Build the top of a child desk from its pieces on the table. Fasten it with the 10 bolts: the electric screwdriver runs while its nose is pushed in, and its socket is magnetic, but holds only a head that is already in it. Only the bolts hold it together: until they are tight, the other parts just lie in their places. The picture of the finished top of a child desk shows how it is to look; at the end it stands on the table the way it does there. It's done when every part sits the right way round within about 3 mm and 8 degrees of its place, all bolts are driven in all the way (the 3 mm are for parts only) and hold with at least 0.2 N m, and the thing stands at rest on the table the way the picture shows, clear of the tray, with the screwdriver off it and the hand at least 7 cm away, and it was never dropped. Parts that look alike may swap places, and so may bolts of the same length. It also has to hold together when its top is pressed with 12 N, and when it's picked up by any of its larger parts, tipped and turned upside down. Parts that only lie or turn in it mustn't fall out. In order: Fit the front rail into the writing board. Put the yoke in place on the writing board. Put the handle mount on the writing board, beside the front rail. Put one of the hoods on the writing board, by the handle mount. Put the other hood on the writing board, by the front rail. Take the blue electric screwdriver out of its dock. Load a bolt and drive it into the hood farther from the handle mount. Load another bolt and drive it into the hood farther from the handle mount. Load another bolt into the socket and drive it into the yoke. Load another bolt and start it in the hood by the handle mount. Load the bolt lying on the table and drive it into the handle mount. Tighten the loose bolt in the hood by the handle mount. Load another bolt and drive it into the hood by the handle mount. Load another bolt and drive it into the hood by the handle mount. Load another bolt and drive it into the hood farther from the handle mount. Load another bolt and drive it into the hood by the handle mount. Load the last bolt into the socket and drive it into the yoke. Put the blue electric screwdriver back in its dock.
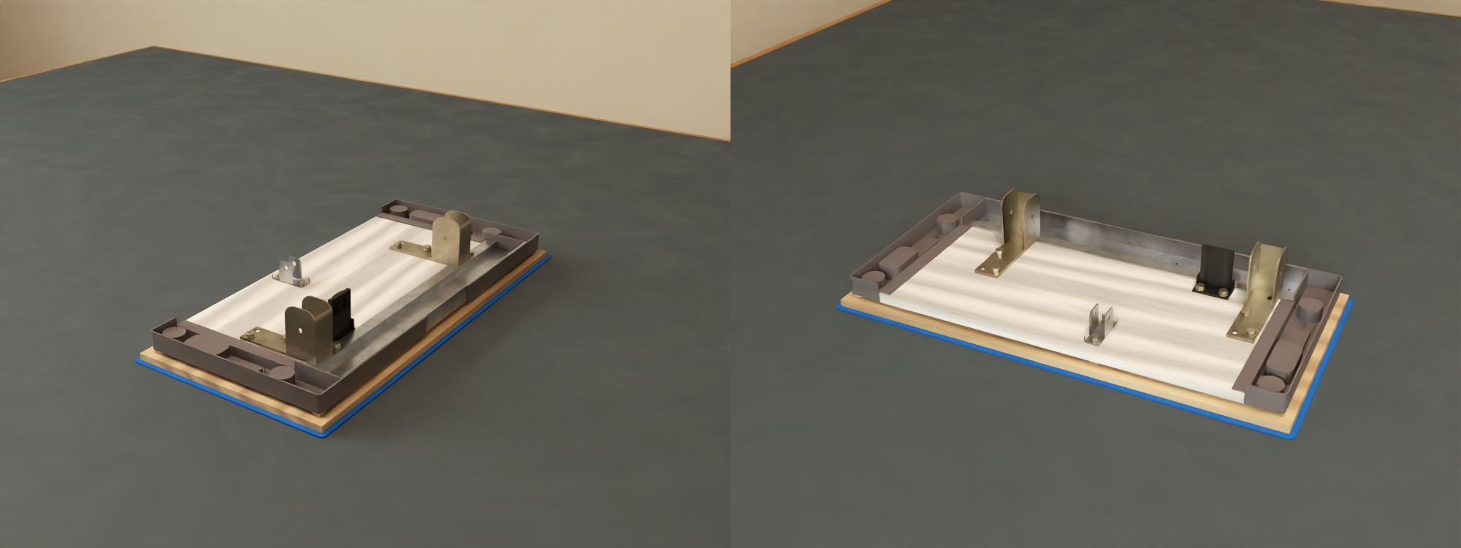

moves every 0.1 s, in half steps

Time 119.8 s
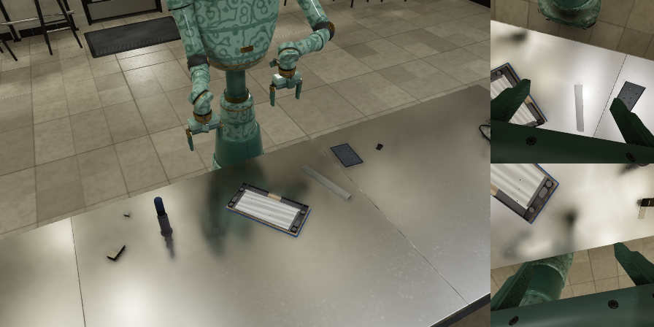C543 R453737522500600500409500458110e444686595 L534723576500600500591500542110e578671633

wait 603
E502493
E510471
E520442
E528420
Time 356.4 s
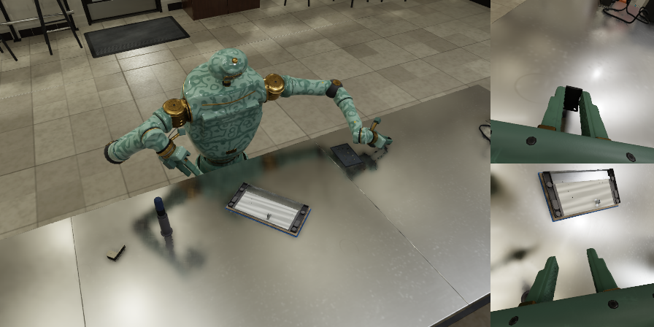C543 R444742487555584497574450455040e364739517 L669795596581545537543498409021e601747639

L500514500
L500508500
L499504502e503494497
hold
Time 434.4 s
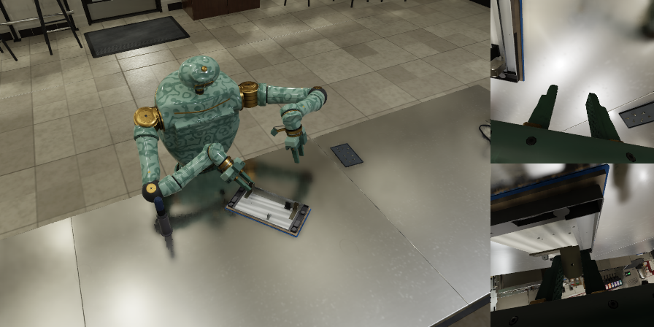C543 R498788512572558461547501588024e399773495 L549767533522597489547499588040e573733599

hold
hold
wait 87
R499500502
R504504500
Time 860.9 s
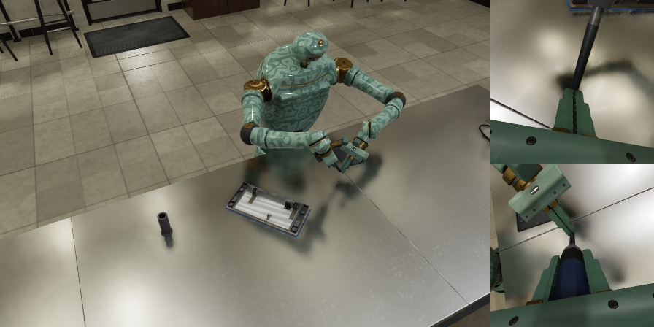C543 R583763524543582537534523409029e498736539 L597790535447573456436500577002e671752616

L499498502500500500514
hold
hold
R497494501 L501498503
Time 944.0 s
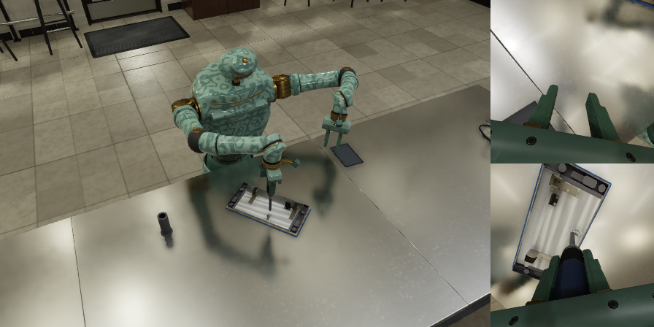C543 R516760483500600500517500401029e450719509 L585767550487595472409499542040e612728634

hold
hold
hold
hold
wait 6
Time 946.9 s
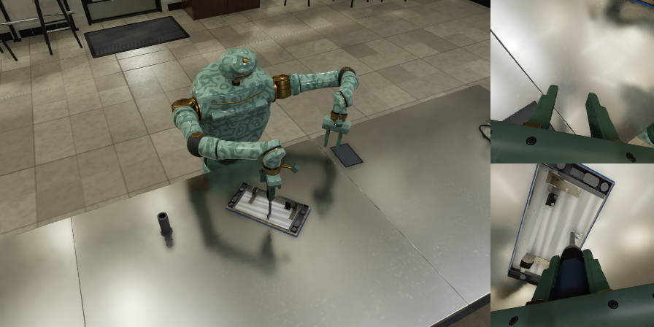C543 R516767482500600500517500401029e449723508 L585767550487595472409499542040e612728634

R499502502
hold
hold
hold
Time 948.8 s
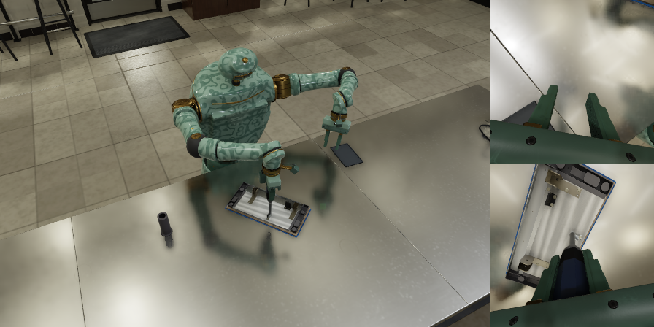C543 R516769483500600499517499401029e448724508 L585767550487595472409499542040e612728634

R499508502
hold
hold
hold
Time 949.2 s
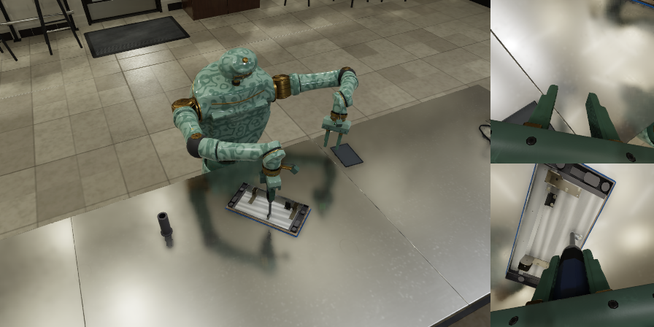C543 R516769483500600499517499401029e448724508 L585767550487595472409500542040e612728634

hold
hold
hold
hold
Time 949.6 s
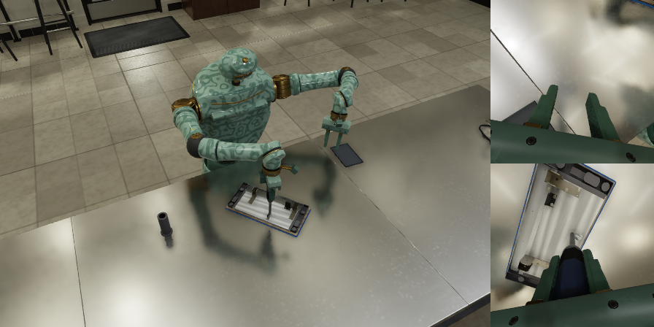C543 R516769483500600499517499401029e448724508 L585767550487595472409500542040e612728634

hold
hold
R499508502
hold
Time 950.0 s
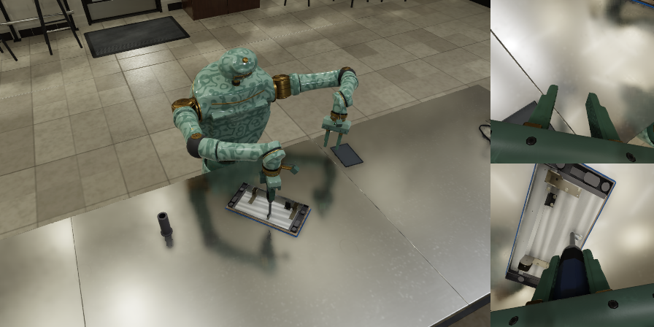C543 R516769483500600499517499401029e448725508 L585767550487595472409500542040e612728634

hold
hold
hold
hold
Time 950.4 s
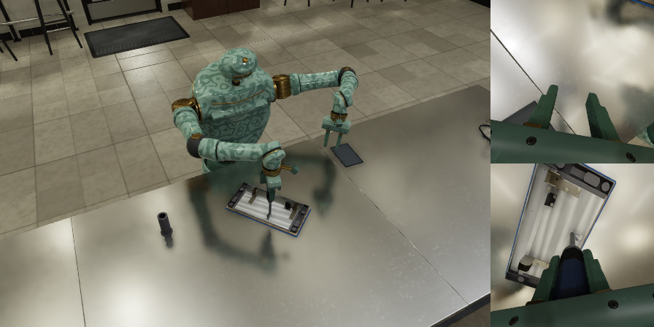C543 R516769483500600499517499401029e448725508 L585767550487595472409500542040e612728634

hold
hold
R497508501
hold
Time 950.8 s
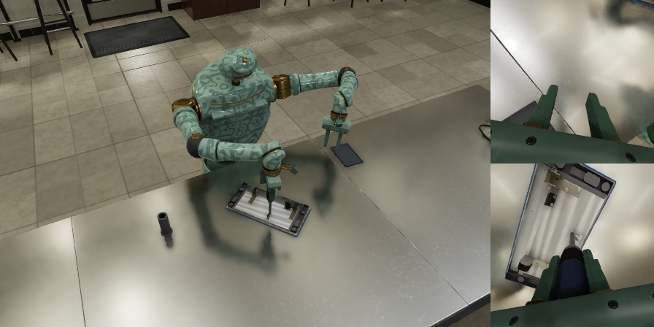C543 R516769483500600499517499401029e448725508 L585767550487595472409500542040e612728634

R500510500
hold
hold
R497508501
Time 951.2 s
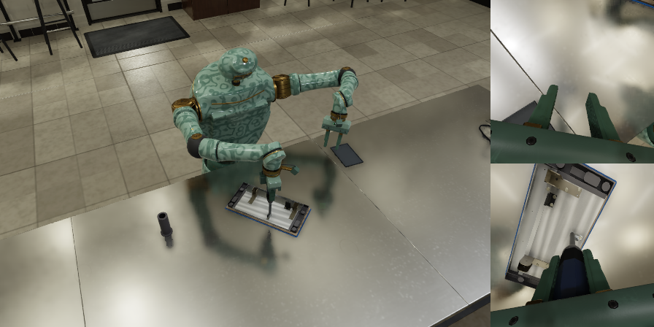C543 R516770483499600499517500401029e449725508 L585767550487595472409500542040e612728634

hold
hold
hold
R499508502
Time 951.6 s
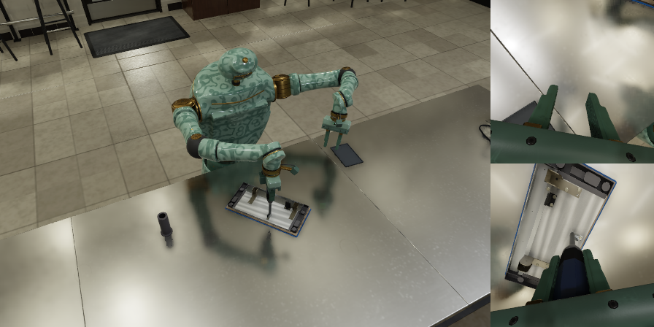C543 R516770483500600499517499401029e448725508 L585767550487595472409500542040e612728634

hold
hold
hold
hold
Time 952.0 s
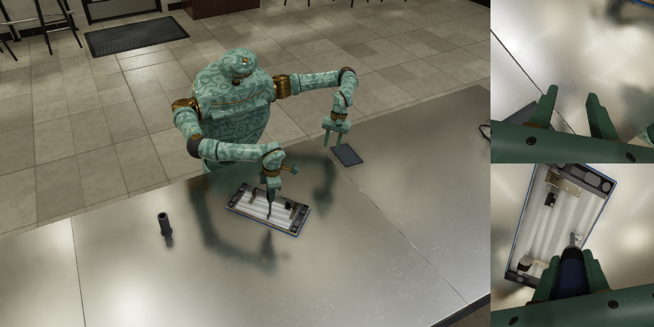C543 R516770483500600499518499402029e448725508 L585767550487595472409500542040e612728634

hold
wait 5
R499506502
R499500502
R499492502
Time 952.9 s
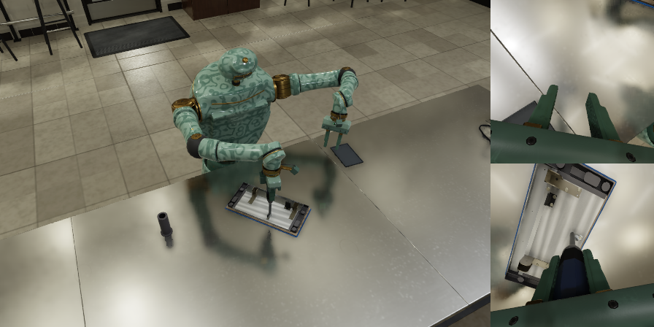C543 R516769483500600499517499401029e448725508 L585767550487595472409500542040e612728634

R497480501
R497468501
R499454502
R499456497
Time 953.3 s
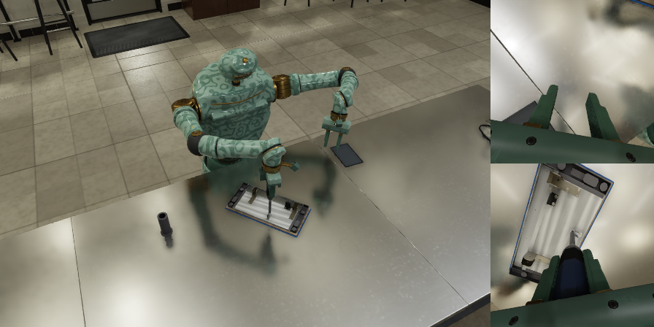C543 R516763483499600500517500401029e449721509 L585767550487595472409500542040e612728634

R493468486
R487484481
R488496482
R491502485
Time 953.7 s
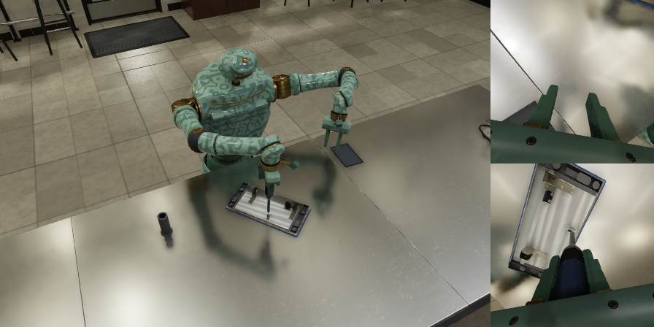C543 R514759479499600500517500401029e450719509 L585767550487595472409500542040e612728634

hold
hold
R499498502
hold
hold
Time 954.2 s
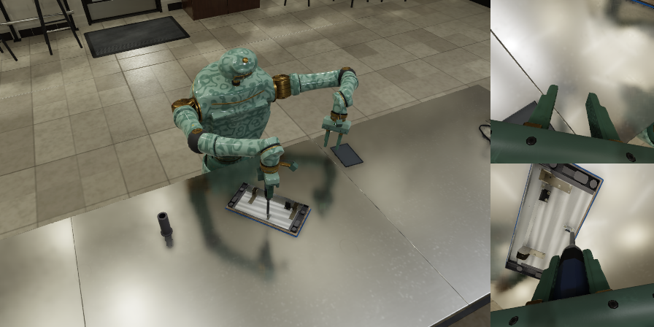C543 R514760478499600500517500401029e450720509 L585767550487595472409499542040e612728634

hold
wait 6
R497500501
R497504501
R498512499
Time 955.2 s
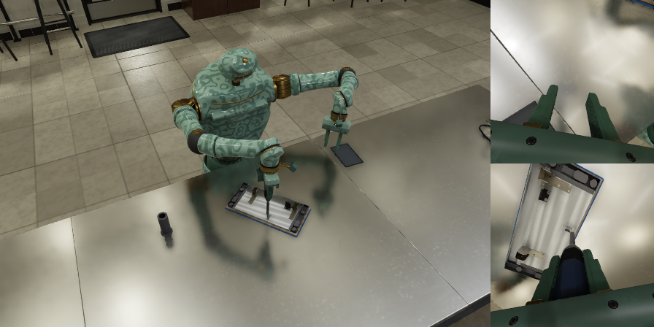C543 R513761478499600500517500401029e449720509 L585767550487595472409499542040e612728634

R499520502
R499524502
R501524503
R501518503
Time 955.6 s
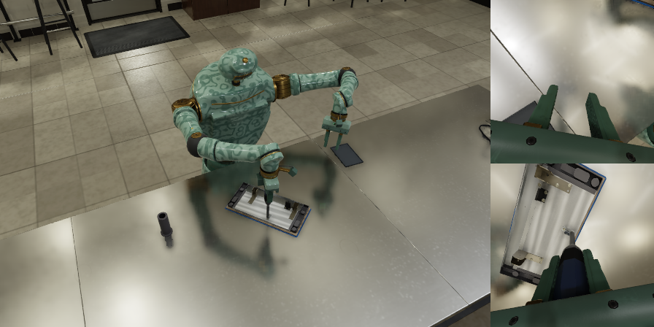C543 R514767478499600500517500401029e449724508 L585767550487595472409499542040e612728634

R501514503
R499510502
R499510502
R499512502
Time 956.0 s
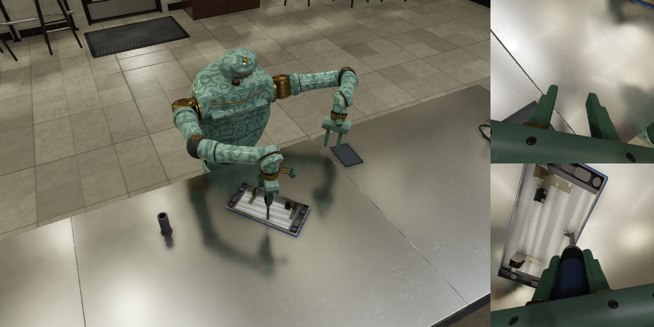C543 R514769478499600500517500401029e448725508 L585767550487595472409500542040e612728634

R500510500
hold
R499508502
R499508502
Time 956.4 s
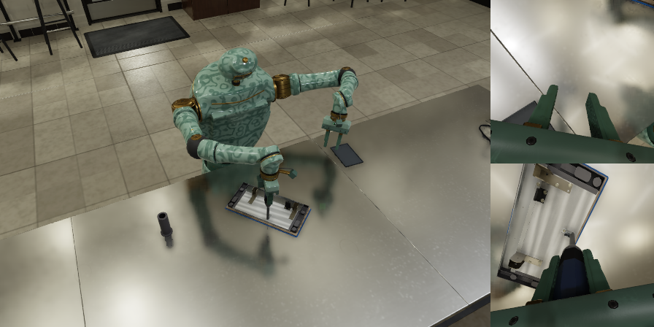C543 R514770478499600499517500401029e448726507 L585767550487595472409500542040e612728634

hold
hold
hold
hold
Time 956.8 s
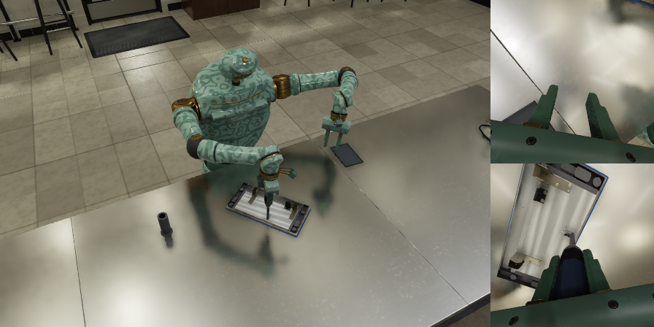C543 R514770478499600499517500401029e448726507 L585767550487595472409500542040e612728634

hold
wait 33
R500504500
R500498500
R499490502
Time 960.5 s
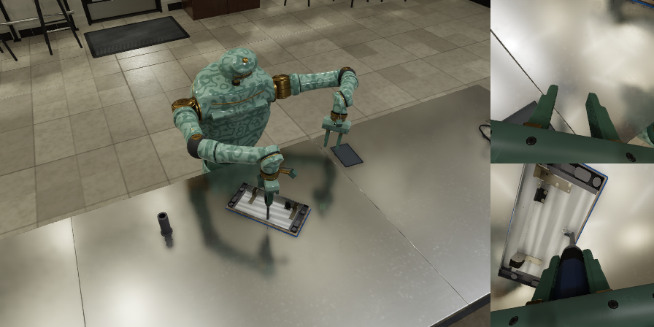C543 R514769478499600500517500401029e449725508 L585767550487595472409500542040e612728634

R499478502
R497462501
R497448503
R493454510
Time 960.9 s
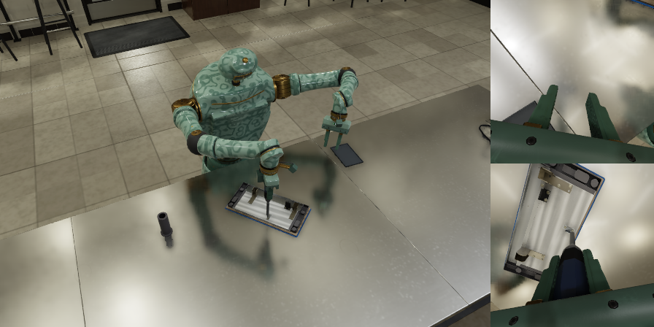C543 R513761478499600500517500401029e449721508 L585767550487595472409500542040e612728634

R485470524
R477486538
R473494547
R473498551
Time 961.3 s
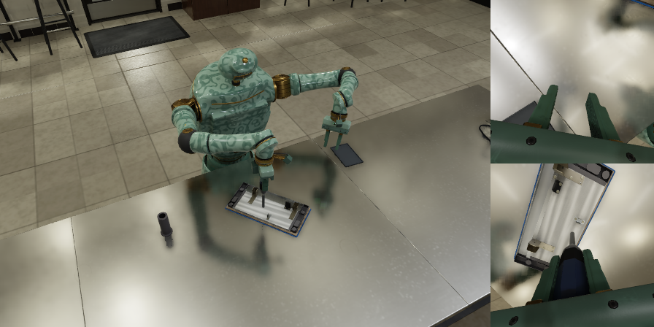C543 R509759485500600499517499401029e441718507 L585767550486595472409499542040e612728634

R471500551
R469500550
R468500552
R470502552
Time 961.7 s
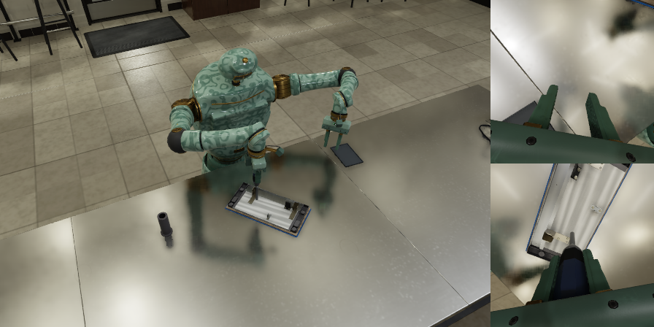C543 R502759498500600499517499401029e432716506 L585767550486595472409499542040e612728634

R473502551
R476502544
R482504529
R490504517
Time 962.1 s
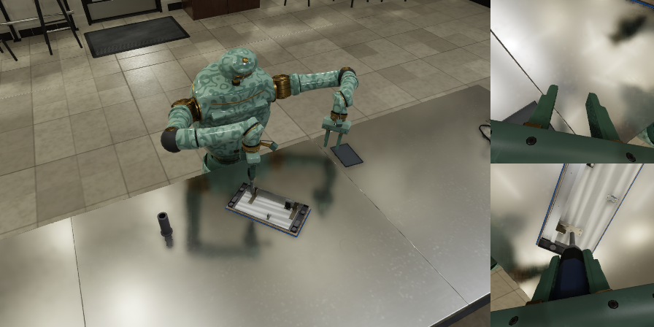C543 R498760505500600500517500401029e426715506 L585767550486595472409499542040e612728634

hold
R498498504
hold
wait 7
R499500502
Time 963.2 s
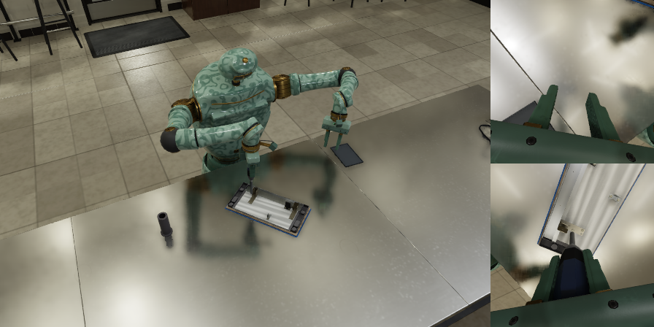C543 R498761506499600500517500401029e426715506 L585767550487595472409500542040e612728634

R497510501
R498520499
R498526499
R500524500
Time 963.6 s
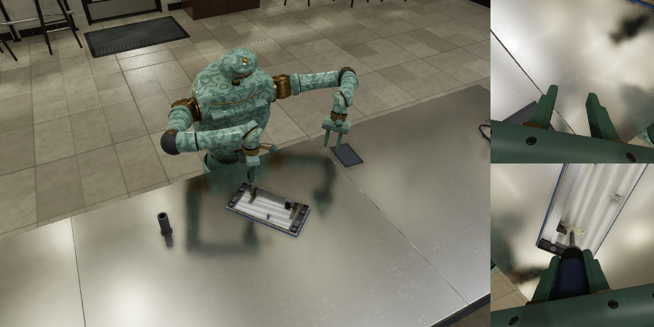C543 R497764506499600500517500401029e425718505 L585767550487595472409499542040e612728634

R502518501
R502512501
R499510502
R499510502
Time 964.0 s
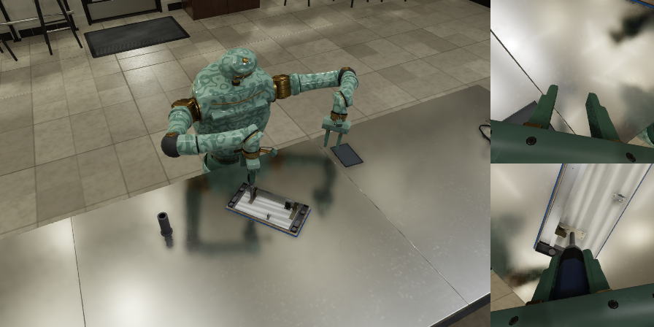C543 R498769506499600500517500401029e426720505 L585767550487595472409500542040e612728634

R499508502
R499510502
hold
R500508500
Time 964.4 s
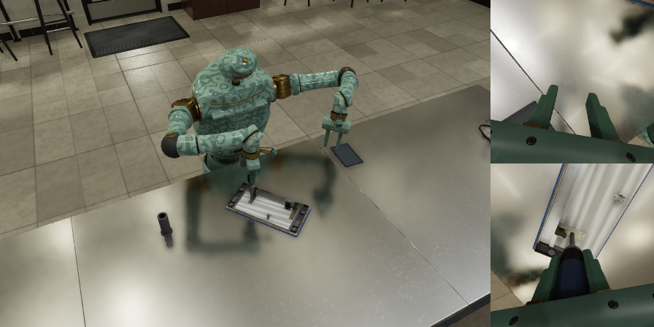C543 R498769506499600499517500402029e426721505 L585767550487595472409500542040e612728634

hold
hold
hold
hold
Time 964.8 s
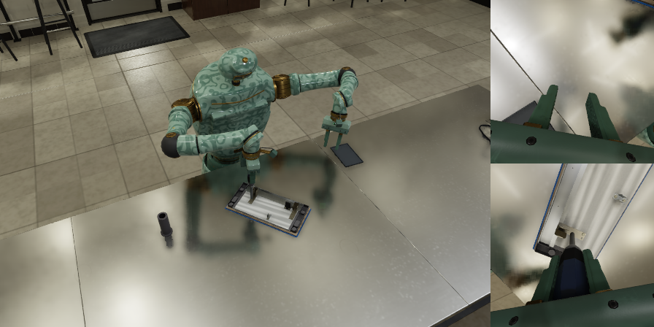C543 R498769506499600500517500401029e426721505 L585767550487595472409500542040e612728634

hold
hold
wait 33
R499504502
R497500501
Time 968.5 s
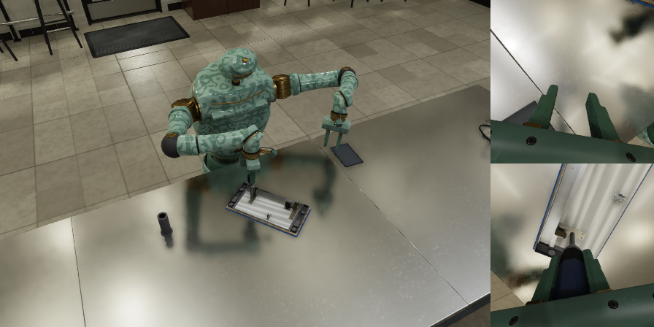C543 R498769506499600500517500401029e426721505 L585767550487595472409500542040e612728634

R497492501
R499484502
R499470502
R497452501
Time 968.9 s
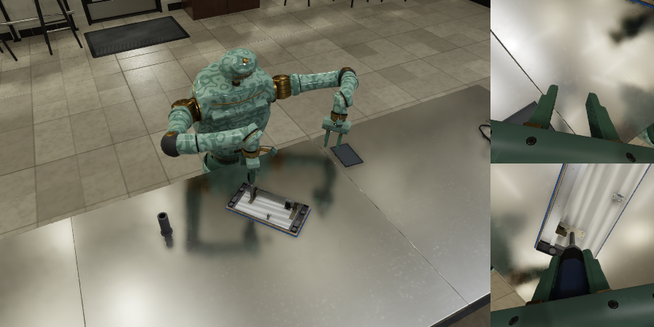C543 R498767506499600500517500401029e426718505 L585767550487595473409499542040e612728634

R492448499
R485448495498504499500
R466454487496508498500
R446464483497512497500
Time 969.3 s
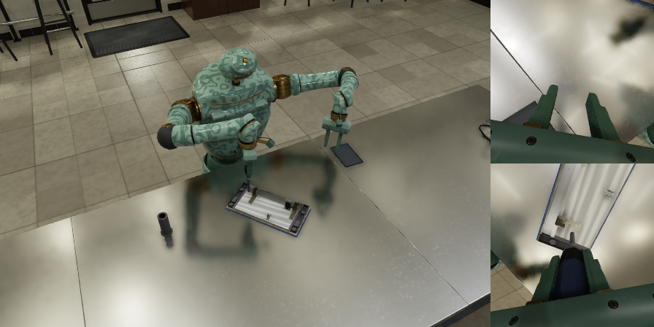C543 R494755504500600498514498401029e422712507 L585767550486595472409499542040e612728634

R427472476497516497500
R416478471495518498500
R410484471493520497500
R408486470494520495500
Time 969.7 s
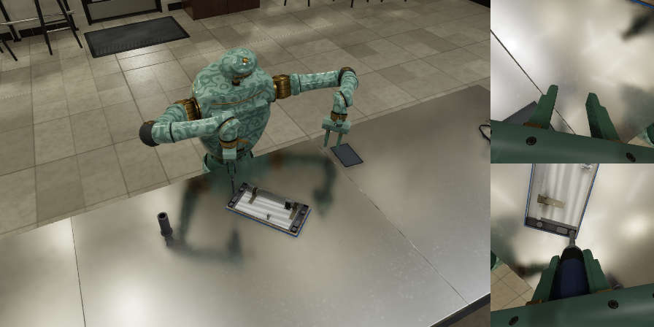C543 R476751498503600494500494400029e404711510 L585767550486595472409499542040e612728634

R407484467495520496500
R408482466495520496500
R410482466493520497500
R407484467493520497500
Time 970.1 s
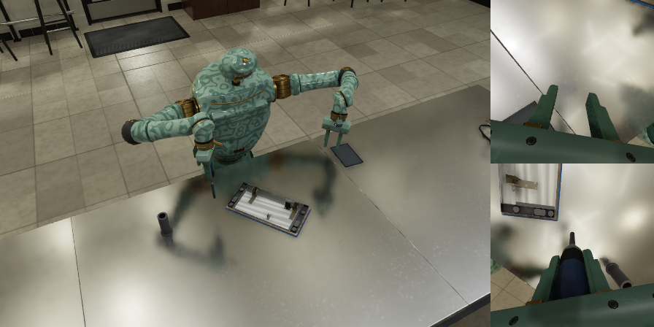C543 R456747490506599489485490402029e386714517 L585767550486595472409499542040e612728634

R408486470495522496500
R408486470495522496500
R409486468493520497500
R408488466493520497500
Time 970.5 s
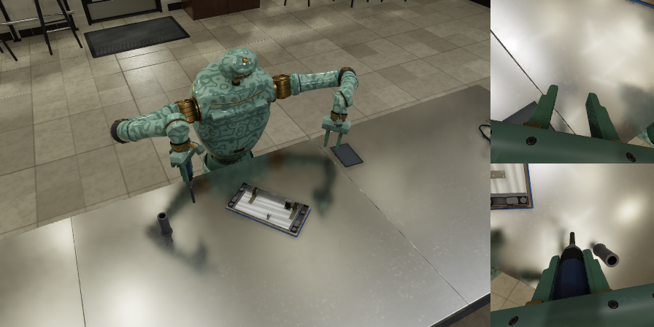C543 R437745484508598484469487406029e373718525 L585767550486595472409499542040e612728634

R410488466493522497500
R414486468493522497500
R419484470495518496500
R423486472495516496500
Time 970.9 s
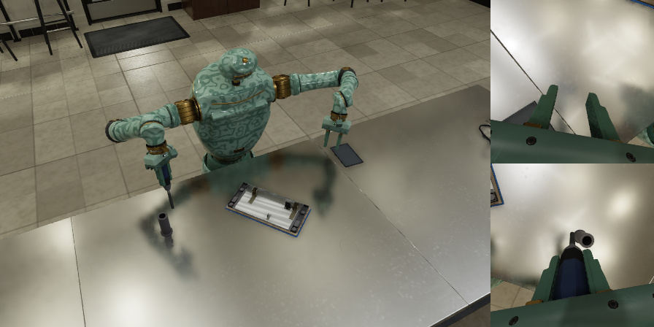C543 R417742476509597479455485412029e366723531 L585767550486595472409499542040e612728634

R444490479495512498500
R465494489496508500500
R482496496
R494496499500502500500
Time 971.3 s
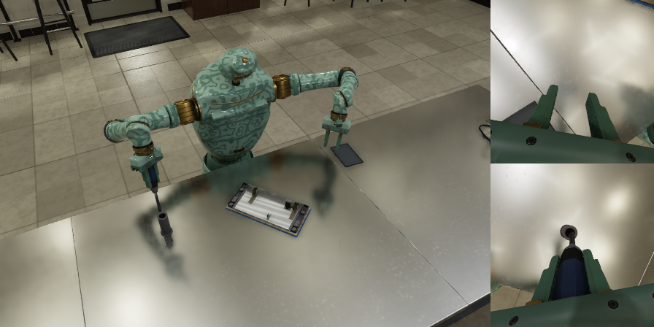C543 R409741473508597476449483416029e363725534 L585767550487595472409499542040e612728634

hold
hold
hold
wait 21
R502504501502500501500
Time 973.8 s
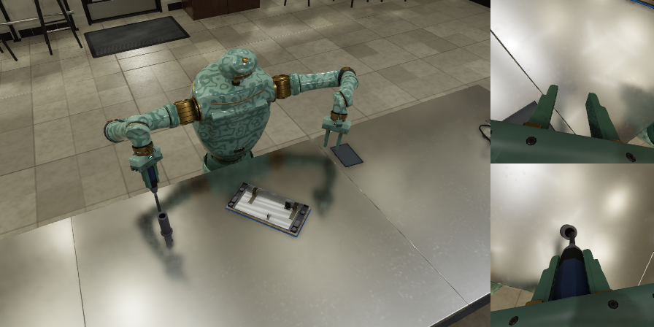C543 R408741473508597476449483416029e363725534 L585767550487595472409500542040e612728634

R503512499504500502500
R505526494507500503500
R507538490512500503500
R509548484517500506500
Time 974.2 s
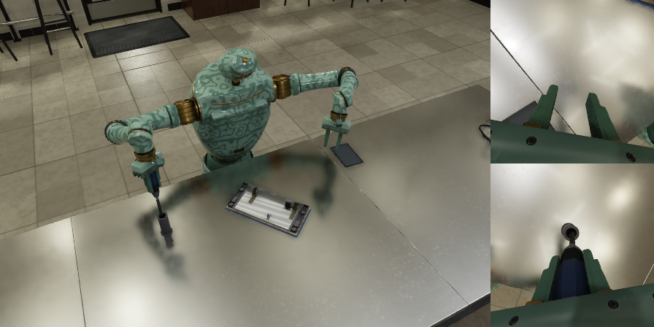C543 R410747472506598482449487415029e365725532 L585767550487595472409500542040e612728634

R509552480521500507500
R508556482521500507500
R507556485518500508500
R503552488511500505500
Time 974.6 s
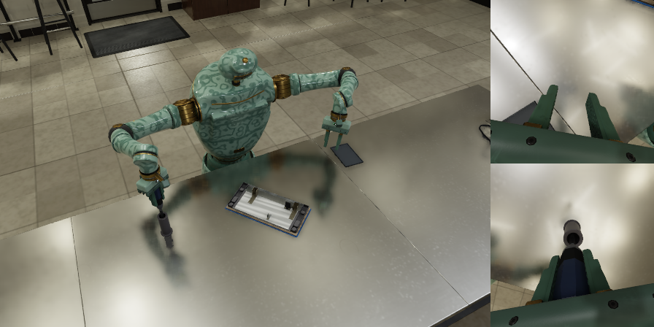C543 R411760467500600498450498414029e370726525 L585767550487595472409500542040e612728634

R501546494505500502500
R500534500
R499524502
R501518503
